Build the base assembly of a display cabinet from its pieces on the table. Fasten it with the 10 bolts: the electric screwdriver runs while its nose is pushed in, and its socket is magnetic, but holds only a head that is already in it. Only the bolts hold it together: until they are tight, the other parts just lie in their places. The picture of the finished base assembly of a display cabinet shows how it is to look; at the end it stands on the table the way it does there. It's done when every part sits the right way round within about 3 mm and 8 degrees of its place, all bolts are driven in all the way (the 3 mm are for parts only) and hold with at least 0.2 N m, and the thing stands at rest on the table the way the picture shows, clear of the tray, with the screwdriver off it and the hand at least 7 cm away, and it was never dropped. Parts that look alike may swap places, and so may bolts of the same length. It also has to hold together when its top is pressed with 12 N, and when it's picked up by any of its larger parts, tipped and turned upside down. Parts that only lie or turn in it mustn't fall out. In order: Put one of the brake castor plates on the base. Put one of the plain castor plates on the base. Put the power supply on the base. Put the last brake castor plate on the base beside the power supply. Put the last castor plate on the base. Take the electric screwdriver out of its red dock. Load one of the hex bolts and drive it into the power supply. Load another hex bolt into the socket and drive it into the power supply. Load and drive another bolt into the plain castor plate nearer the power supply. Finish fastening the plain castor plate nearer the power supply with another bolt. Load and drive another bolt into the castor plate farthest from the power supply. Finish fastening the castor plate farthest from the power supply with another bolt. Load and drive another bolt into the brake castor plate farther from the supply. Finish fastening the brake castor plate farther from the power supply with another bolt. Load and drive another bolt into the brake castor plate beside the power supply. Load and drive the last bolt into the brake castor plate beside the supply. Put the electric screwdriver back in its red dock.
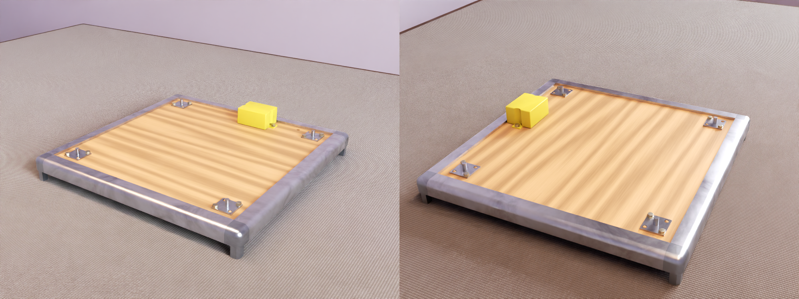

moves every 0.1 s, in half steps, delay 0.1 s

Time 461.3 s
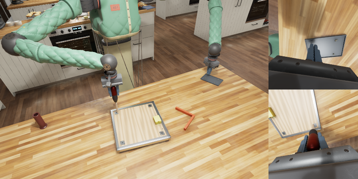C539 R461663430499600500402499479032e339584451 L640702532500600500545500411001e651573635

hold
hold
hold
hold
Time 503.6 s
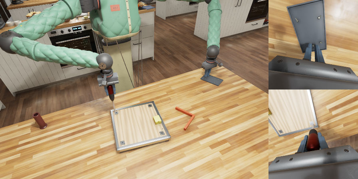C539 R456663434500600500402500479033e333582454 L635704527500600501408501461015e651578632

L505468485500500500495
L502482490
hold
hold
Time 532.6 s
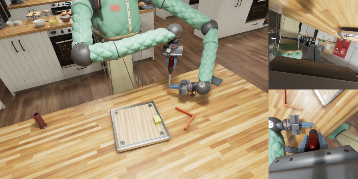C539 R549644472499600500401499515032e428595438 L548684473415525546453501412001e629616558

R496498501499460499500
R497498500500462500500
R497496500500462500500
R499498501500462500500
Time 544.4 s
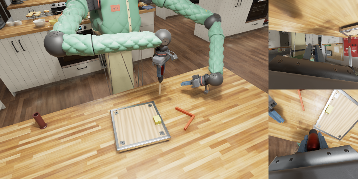C539 R527642442499600500437500423032e399578432 L574685480423549542439465429014e639606574

R435504418499526499500 L547510541442534492500
R434504419499528499500 L549510542444538490500
R434502419500528500500 L551508542446542490500
R435504421500526500500 L551510542449546490500e515478541
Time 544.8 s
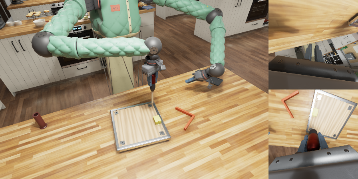C539 R513644424500600500422500437032e385578433 L585688488437570535422447467010e645601587

R434504419500526500500 L550510544451550489500
R431504416499528501500 L551510542451554486500
R433506418497528500500 L550510541454556486500
R437504419499526499500 L550506541456556486500
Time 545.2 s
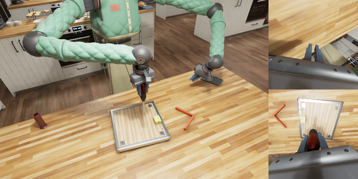C539 R500646407499600500411500454032e375577435 L596691497456586527415451517010e648595600

R435504418500526500500 L551504542461558485500
R435504418500526500500 L551506542464562482500e509474541
R435504418500524500500 L549508542465566481500
R435508421499518499500 L550506541468566481500
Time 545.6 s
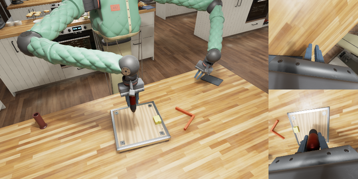C539 R487648389500600500404500471032e368578437 L607693506475596516429471564010e650589612

R435512426499512499500 L553504541472566480500
R452520447499506501500 L550504541478560480500
R474524470499502501500 L547504541483552483500
R490518490 L547506541488540487500
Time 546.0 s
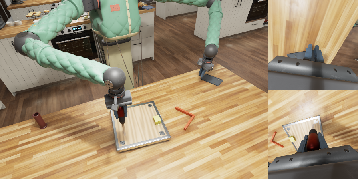C539 R476652376500600500402500479032e366579438 L618694514494600504464494593010e651583624

L546508539492528489500
L536520532496516493500
L517532517497508497500
R497496500 L505526509
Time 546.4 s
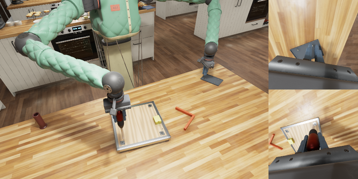C539 R475653375500600500402500479032e365580438 L627698521501600500481501598010e651581630

L500510503
hold
hold
hold
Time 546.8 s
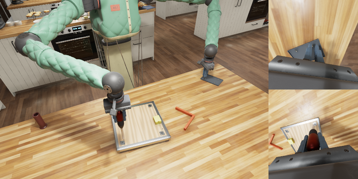C539 R475654375500600500402500479032e366580438 L628701521501600499482501598010e650582630

hold
hold
hold
hold
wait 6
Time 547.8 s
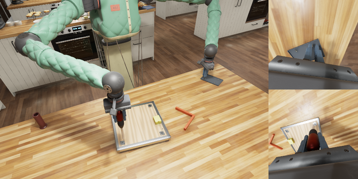C539 R475654375500600500402500479032e366580438 L628701522501600499482501598010e650582630

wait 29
R497498500 L500498503
R497510500501502499500 L510504504500506500500
R497524497 L521514505501512499500
R496534496 L524524505501514499500
R496532496e524514496 L520532503501514499500
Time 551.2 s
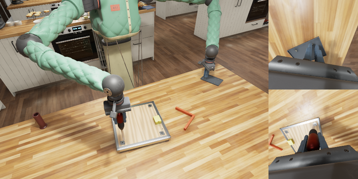C539 R475659374500600501402500480032e367582438 L632704522501600500489500599010e650583629

R496524498 L511528503
R497514500 L503520500500504500500
R497508503 L499510501
hold
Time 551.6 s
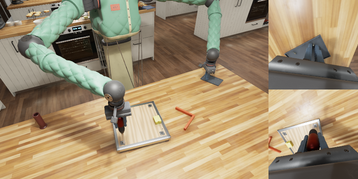C539 R475663373500600500402500480032e367583439 L633710522501600500493500600010e650585627

hold
hold
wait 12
L496498501
L496500501
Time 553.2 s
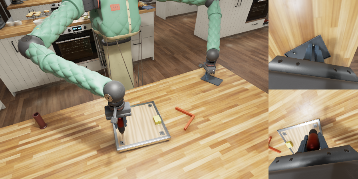C539 R475663374500600500402500480032e367583439 L633710522501600500493500600010e650585627

hold
L497498503500500500497
hold
hold
L497498500500500500508
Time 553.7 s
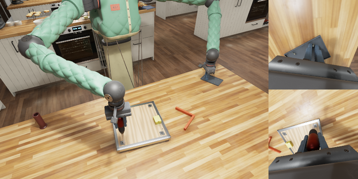C539 R475663373500600500402500480032e368583439 L633710522501600500493500600006e650585627

L497498500500500500497
hold
L499498501500500500497
L499496501
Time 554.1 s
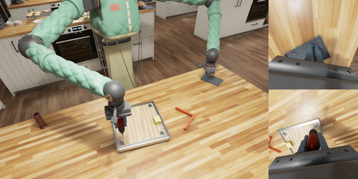C539 R475663374500600500402500480032e368583439 L633710522501600500493500600006e650585627

hold
hold
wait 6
L497496500500500500505
hold
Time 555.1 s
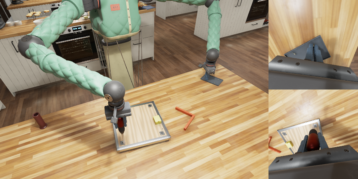C539 R475663374500600500402500480032e367583439 L633710522501600500493500600006e650585627

hold
hold
L499494501
L499488501
L496480501
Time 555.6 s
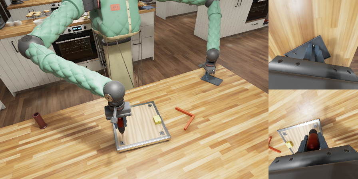C539 R475663374500600500402500480032e367583439 L633709522501600500493500600011e650584627

L492468500499500499503
L484460501
L475462499
L475472499500500500495
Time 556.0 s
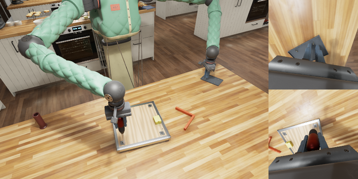C539 R475663374500600500402500480032e367583439 L630702522501600499493501600014e650582629

L483484500
hold
hold
hold
L497496503
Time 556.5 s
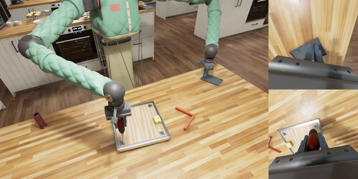C539 R475663374500600500402500480032e368583439 L629701522501600499493501600008e650582630

hold
hold
hold
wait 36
L499496501500500500505
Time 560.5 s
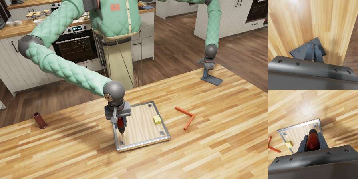C539 R475663374500600500402500480032e367583439 L628701522501600499493501600008e650582630

L504502502500498500500
L513512502500496500500
L517524503500494500497
L516530502
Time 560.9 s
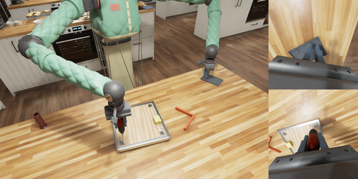C539 R475663374500600500402500480032e368583439 L631704522501600500490500600013e650583629

L508528500499496499500
L503522500
L497512503
L497502503
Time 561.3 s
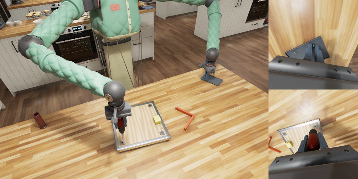C539 R475663373500600500402500480032e367583439 L632709522501600499488501599010e650585628

hold
hold
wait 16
L499498501
L500500503
